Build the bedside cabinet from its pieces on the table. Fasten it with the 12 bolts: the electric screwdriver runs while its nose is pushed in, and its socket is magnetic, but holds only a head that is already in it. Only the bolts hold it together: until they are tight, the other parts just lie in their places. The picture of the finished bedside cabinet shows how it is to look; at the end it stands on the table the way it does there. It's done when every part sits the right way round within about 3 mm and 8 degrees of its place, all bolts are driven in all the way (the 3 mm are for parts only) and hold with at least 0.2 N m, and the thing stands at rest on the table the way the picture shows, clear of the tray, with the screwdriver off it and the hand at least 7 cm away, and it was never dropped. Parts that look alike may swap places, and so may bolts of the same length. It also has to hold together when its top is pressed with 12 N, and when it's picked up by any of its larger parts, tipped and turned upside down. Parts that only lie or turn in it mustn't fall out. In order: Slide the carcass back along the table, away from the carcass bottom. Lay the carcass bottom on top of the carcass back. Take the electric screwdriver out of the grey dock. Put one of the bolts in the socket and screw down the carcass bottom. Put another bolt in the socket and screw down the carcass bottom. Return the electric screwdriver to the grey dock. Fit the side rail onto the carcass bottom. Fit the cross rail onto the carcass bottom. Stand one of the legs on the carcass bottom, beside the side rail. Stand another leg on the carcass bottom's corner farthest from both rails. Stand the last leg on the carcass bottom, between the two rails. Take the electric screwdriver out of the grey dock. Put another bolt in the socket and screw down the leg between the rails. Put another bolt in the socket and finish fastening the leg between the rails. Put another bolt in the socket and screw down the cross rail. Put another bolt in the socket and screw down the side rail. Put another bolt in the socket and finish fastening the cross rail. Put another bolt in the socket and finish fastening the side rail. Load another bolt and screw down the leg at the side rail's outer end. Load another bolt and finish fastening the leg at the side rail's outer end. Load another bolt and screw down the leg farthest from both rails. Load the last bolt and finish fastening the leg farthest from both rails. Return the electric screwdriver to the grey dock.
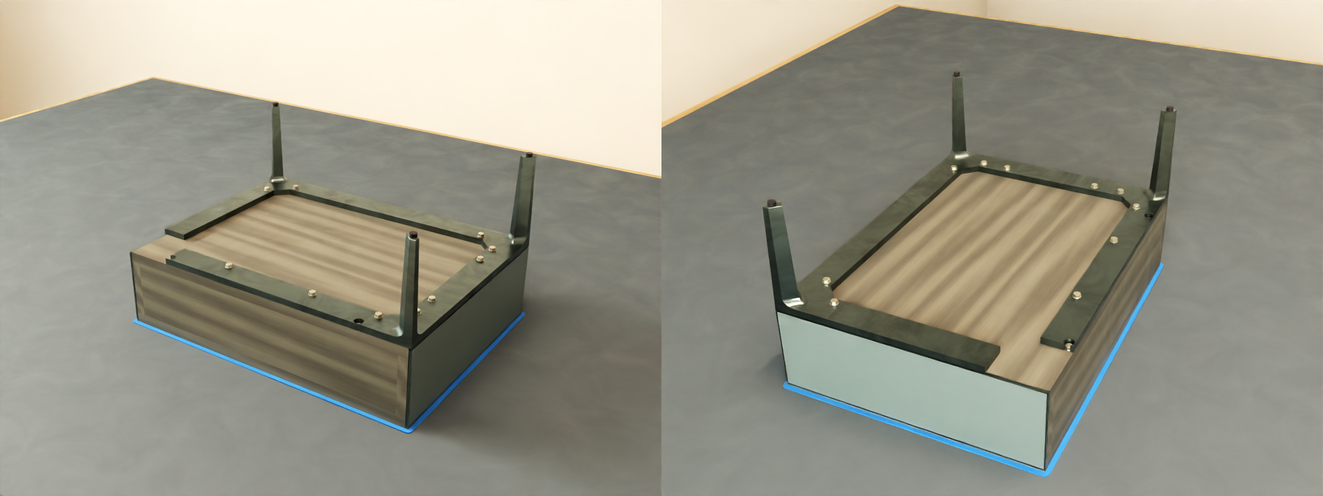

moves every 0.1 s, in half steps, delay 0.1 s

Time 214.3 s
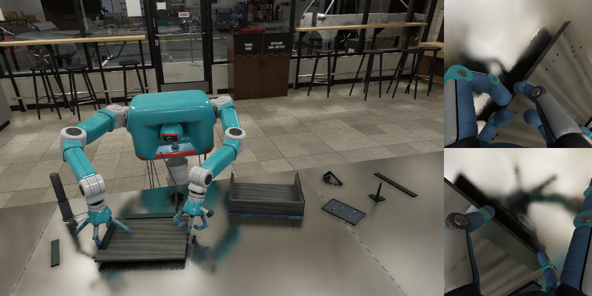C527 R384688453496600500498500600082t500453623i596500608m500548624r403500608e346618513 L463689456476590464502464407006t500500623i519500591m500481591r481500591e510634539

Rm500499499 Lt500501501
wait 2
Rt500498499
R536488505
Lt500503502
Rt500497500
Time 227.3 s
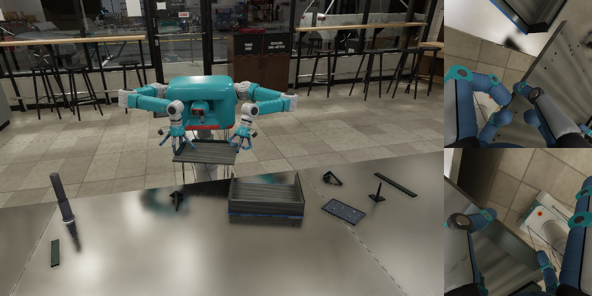C527 R446666578495600500509500600078t500456623i592500612m500547624r409500613e381607603 L524667572472590466492463408006t500500623i519500591m500481591r481500591e593624639

R534488500 L470490509500508509500 B566513554
R519488503497506492500 L454488501500512509500 B566515545
R514490507498510490500 L450490492500512509500 B562516542
R517490507 L453492491498512508500 B557518537
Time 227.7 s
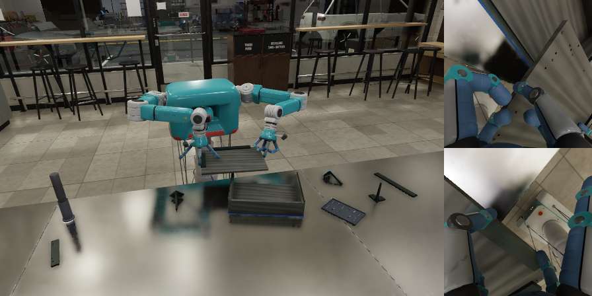C527 R475666548496600499489500599078t500456623i592500612m500547624r409500613e405607558 L553667558479590462510463408006t500500623i519500591m500481591r481500591e605624639

R517486511497508492500e502492501 L454490494498512508500 B550519529
R511484513499510493500 L449490489498514508500 B542521520
R504486513500512491500 L443488484496514507500 B532522510
R497488510500512491500 L437490478496516507500 B522523498
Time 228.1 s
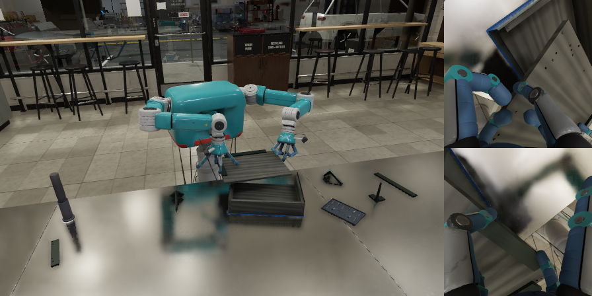C527 R493666532495600499480500598078t500456623i592500612m500547624r409500613e422606532 L570667549482590460519463409006t500500623i519500591m500481591r481500591e611624636

R492488507498512490500 L432488474496516507500 B512524487
R490488506498512490500 L431488473496516507500t500502501
R497488505500510491500 L435488482
R529486509499504493500 L462492503498506508500
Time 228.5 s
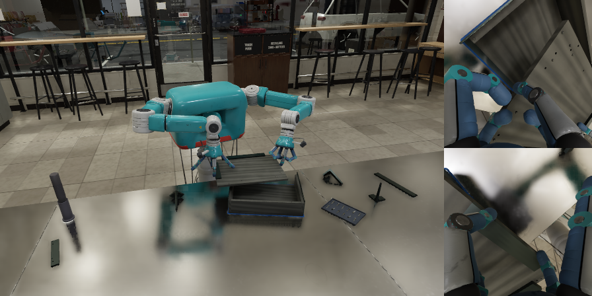C527 R483666530496600499489500599078t500456623i592500612m500547624r409500613e414606532 L561666540479590462510463408006t500500623i519500591m500481591r481500591e608625624

R550486508499498493500 L483494516498502508500
R545488508 L478492516
Lt500502501
L461490502498506508500
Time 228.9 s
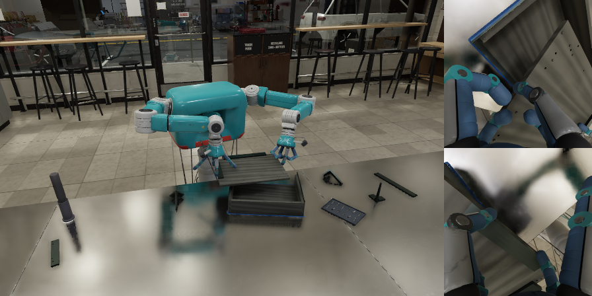C527 R488666530495600499485500599078t500456623i592500612m500547624r409500613e417606532 L565667543481590461513463408006t500500623i519500591m500481591r481500591e610625628

R524486506
R523486503 L459492497498508508500
B500500500
R524488506 L460492499
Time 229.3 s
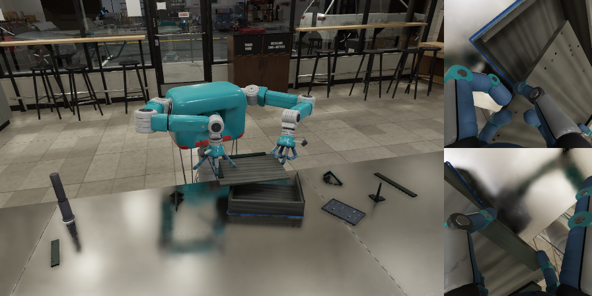C527 R488666530495600500485500599078t500456623i592500612m500547624r409500613e417606532 L565667543480590461513463408007t500500623i519500591m500481591r481500591e609625629

hold
R521490504500506491500 L456492493498508508500
R520492501 L455494490
hold
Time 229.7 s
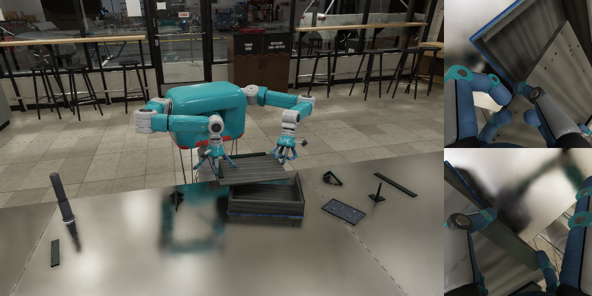C527 R487666530495600500486500599078t500456623i592500612m500547624r409500613e417606532 L565667542480590462512463408006t500500623i519500591m500481591r481500591e609625628

R528486512 L463490506
L466492505
R529488504499502493500 L465492502498506508500
R529486506
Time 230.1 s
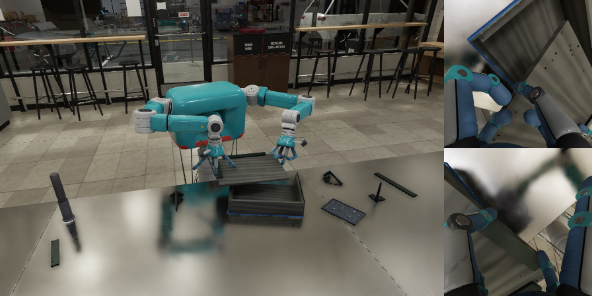C527 R487666530495600500486500599078t500456623i592500612m500547624r409500613e417606532 L565667542480590461512463408006t500500623i519500591m500481591r481500591e609625627

hold
hold
L462492500498506508500t500502502
hold
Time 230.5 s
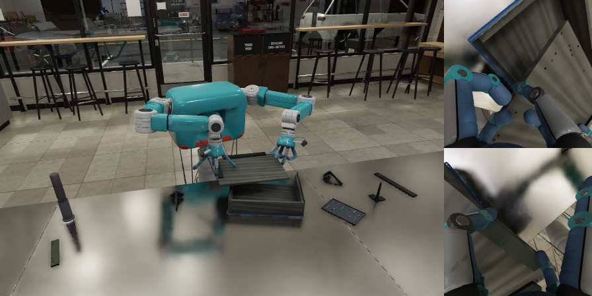C527 R487666530495600500486500599078t500456623i592500612m500547624r409500613e417606532 L565667542480590461512463408006t500500623i519500591m500481591r481500591e609625627

hold
hold
Lt500503502
Lt500504502
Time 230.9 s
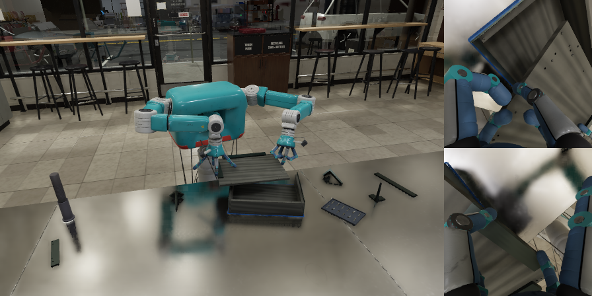C527 R487666530495600500486500599078t500456623i592500612m500547624r409500613e417606532 L565667542480590461512463408005t500499623i519500591m500481591r481500591e609625627

hold
hold
hold
Lt500504501
hold
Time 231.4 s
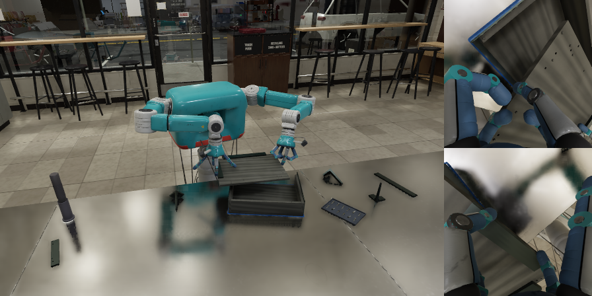C527 R487666530495600499486500599078t500456623i592500612m500547624r409500613e417606532 L565667543480590461512463408006t500500624i519500591m500481591r481500591e609625627

hold
R527490505498502490500
hold
Lt500502501
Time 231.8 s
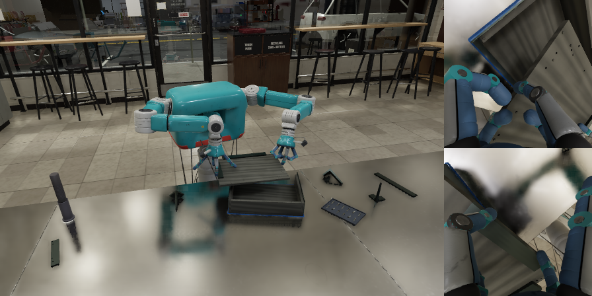C527 R487666530496600499486500599078t500456623i592500612m500547624r409500613e417606532 L565667543480590461513463408007t500501623i519500591m500481591r481500591e609625627

hold
hold
R526488507500504491500 L462492498
R529488504 L466492496498508508500t500502502
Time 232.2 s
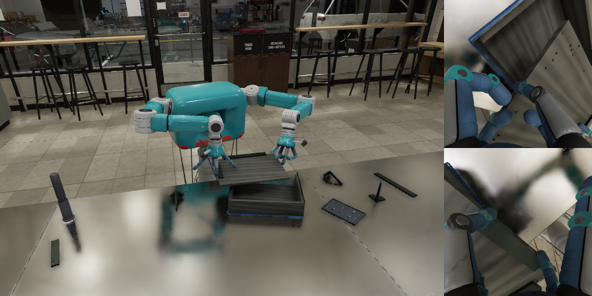C527 R487666530496600499486500599078t500456623i592500612m500547624r409500613e417606532 L565667542480590461513463408007t500501623i519500591m500481591r481500591e609625627

R533488501499506493500 L472492488498510508500t500501502
R536490501497510492500 L479490476498514508500
R539488493497512492500 L482488466498516508500
R544490489500514491500 L485488459496516507500
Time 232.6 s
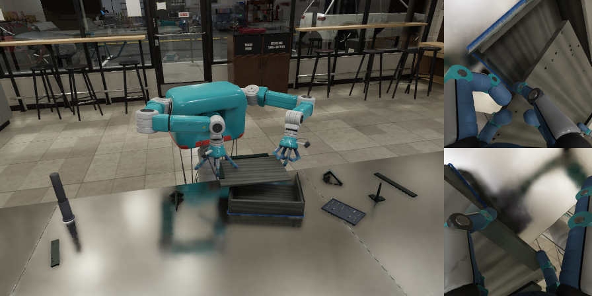C527 R490666529496600499490501600078t500456623i592500612m500547624r409500613e419607532 L568666538478590463508464407006t500500624i519500591m500481591r481500591e608625624

R550490486500516491500 L490488450497518505500t500503501
R556488484497516492500 L493492444499520506500
R557488485497518492500 L491494443498522508500
R557488485497518492500 L491492448498520508500t500502501
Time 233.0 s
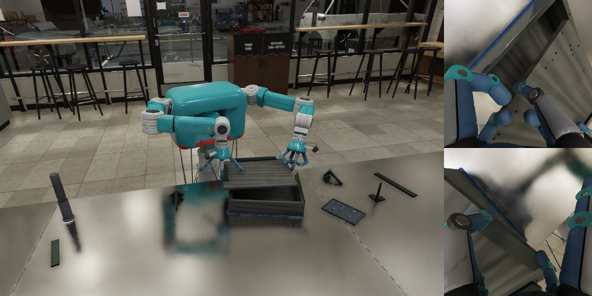C527 R495666525496600500498500600078t500456623i592500612m500547624r409500613e424608532 L574667528475590465501464407006t500500624i519500591m500481591r481500591e604626618

R556486484497516492500 L486488452499520506500
R552484487497516492500 L484490458499518506500
R546486490497514492500 L479494467498516508500t500501500
R539488493497512492500 L474498477498514508500
